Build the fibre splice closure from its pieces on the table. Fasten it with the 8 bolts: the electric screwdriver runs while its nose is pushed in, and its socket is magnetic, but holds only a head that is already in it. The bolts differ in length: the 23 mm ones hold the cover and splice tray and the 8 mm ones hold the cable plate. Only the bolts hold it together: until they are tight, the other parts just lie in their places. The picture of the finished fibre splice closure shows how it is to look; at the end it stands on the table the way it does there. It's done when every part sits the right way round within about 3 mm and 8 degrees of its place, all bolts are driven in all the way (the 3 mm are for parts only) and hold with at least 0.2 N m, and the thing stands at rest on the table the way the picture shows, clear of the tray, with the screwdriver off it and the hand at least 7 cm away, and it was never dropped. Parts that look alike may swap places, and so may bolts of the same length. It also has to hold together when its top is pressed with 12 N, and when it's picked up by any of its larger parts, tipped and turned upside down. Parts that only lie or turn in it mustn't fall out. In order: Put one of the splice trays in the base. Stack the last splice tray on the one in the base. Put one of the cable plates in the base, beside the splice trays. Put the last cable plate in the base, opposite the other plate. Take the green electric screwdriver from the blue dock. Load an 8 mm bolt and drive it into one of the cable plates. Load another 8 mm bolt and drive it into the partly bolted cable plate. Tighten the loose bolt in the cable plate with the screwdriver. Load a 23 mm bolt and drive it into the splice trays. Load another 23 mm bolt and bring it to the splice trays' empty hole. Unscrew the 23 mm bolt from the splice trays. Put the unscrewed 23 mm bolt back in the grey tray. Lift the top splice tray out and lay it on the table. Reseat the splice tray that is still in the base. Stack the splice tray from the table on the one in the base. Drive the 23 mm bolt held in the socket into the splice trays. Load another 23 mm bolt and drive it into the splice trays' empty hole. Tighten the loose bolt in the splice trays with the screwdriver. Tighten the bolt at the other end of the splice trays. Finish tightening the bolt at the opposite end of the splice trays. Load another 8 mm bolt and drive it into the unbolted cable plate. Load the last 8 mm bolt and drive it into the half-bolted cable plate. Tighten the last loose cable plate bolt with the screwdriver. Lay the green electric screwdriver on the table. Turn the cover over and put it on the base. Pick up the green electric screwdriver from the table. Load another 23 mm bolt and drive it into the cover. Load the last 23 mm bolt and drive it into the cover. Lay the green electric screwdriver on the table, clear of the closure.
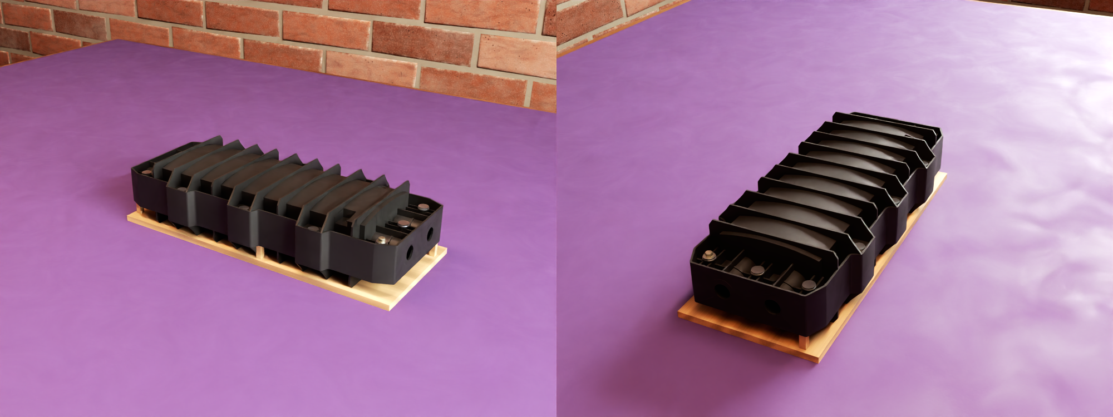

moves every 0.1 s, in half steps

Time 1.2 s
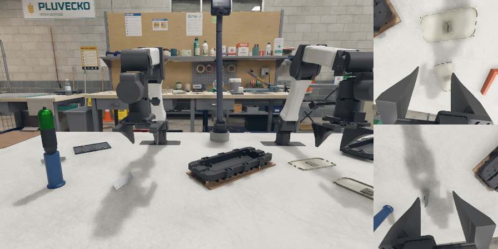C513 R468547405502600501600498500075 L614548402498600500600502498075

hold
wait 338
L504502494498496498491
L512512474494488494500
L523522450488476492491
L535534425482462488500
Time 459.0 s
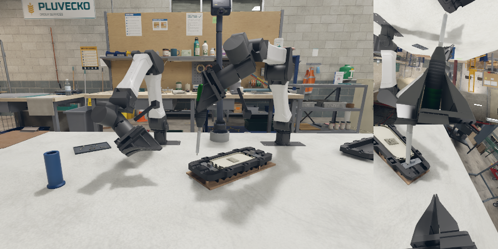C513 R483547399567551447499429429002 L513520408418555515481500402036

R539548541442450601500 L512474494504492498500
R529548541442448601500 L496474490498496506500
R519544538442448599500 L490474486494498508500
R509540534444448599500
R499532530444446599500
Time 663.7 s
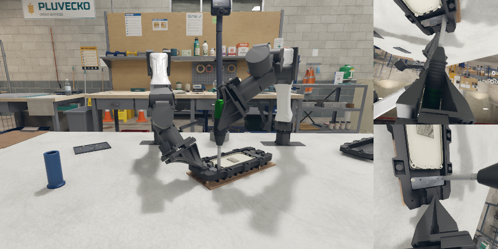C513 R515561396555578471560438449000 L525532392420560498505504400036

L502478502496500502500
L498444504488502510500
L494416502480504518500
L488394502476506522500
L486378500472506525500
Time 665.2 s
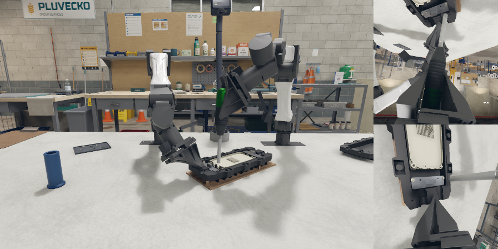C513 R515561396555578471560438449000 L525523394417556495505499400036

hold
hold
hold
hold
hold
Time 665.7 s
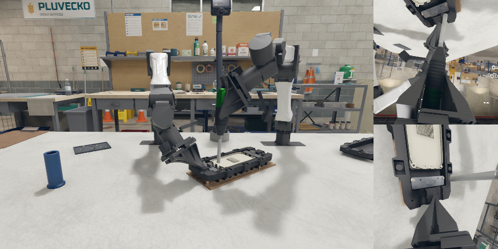C513 R515561396555578471560438449000 L525523394417556495505499400036

hold
hold
hold
hold
hold
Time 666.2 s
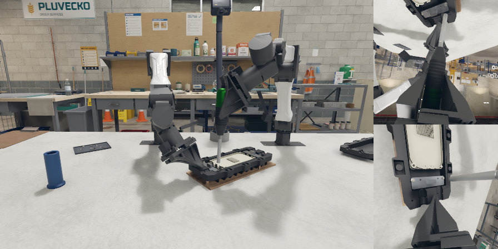C513 R515561396555578471560438449000 L525523394417556495505499400036

hold
hold
hold
hold
hold
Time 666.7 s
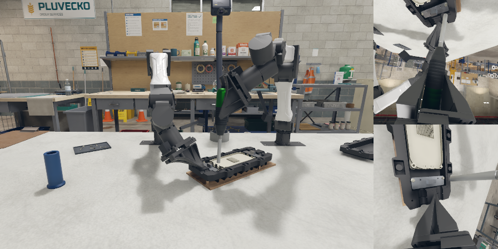C513 R515561396555578471560438449000 L525523394417556495505499400036

hold
hold
hold
hold
hold
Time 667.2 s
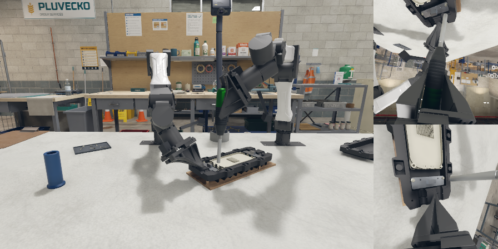C513 R515561396555578471560438449000 L525523394417556495505499400036

hold
hold
hold
hold
hold
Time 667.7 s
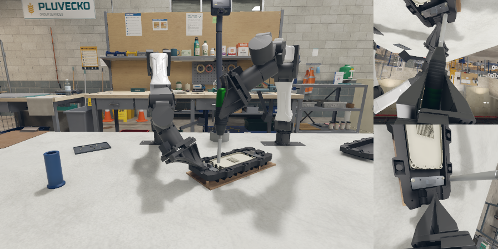C513 R515561396555578471560438449000 L525523394417556495505499400036

hold
hold
hold
hold
hold
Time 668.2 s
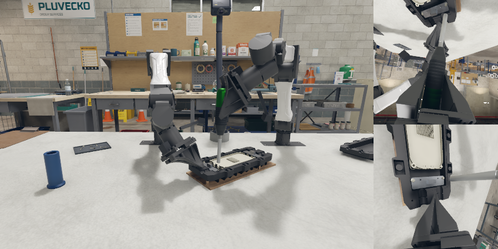C513 R515561396555578471560438449000 L525523394417556495505499400036

hold
hold
hold
hold
hold
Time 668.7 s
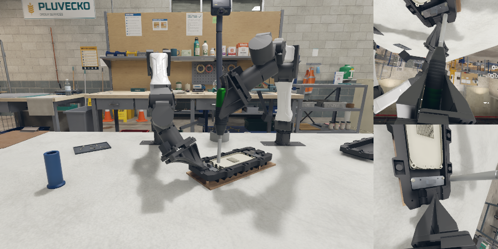C513 R515561396555578471560438449000 L525523394417556495505499400036

hold
hold
hold
hold
hold
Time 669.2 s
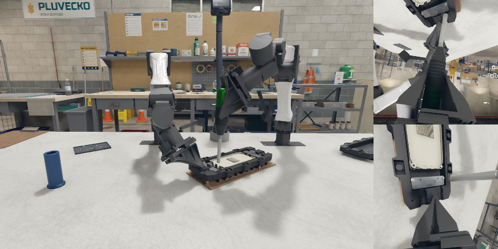C513 R515561396555578471560438449000 L525523394417556495505499400036

hold
hold
hold
hold
hold
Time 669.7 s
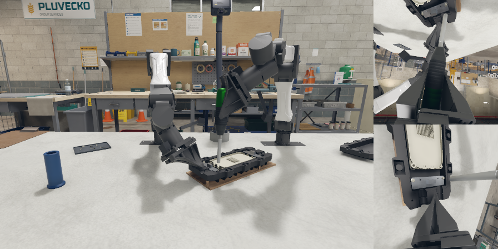C513 R515561396555578471560438449000 L525523394417556495505499400036

hold
hold
hold
hold
hold
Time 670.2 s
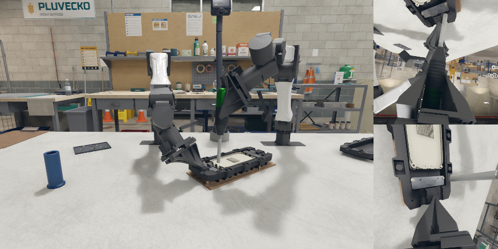C513 R515561396555578471560438449000 L525523394417556495505499400036

hold
hold
hold
hold
hold
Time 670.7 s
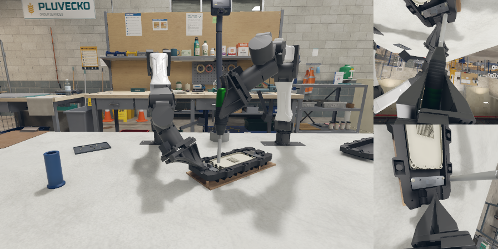C513 R515561396555578471560438449000 L525523394417556495505499400036

hold
hold
hold
hold
hold
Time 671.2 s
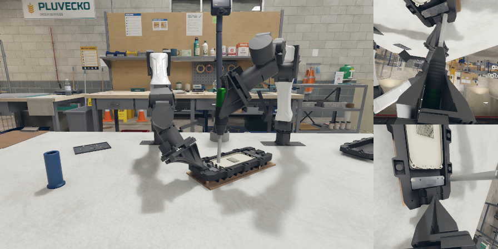C513 R515561396555578471560438449000 L525523394417556495505499400036

hold
hold
hold
hold
hold
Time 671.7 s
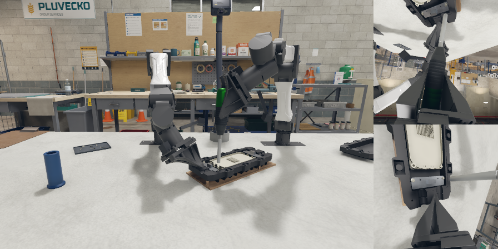C513 R515561396555578471560438449000 L525523394417556495505499400036

hold
hold
hold
hold
hold
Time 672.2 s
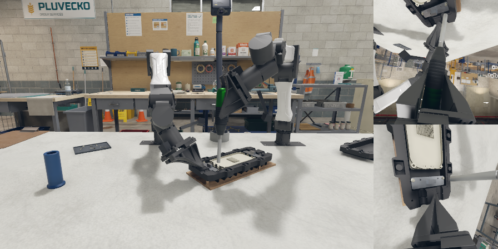C513 R515561396555578471560438449000 L525523394417556495505499400036

hold
hold
hold
hold
hold
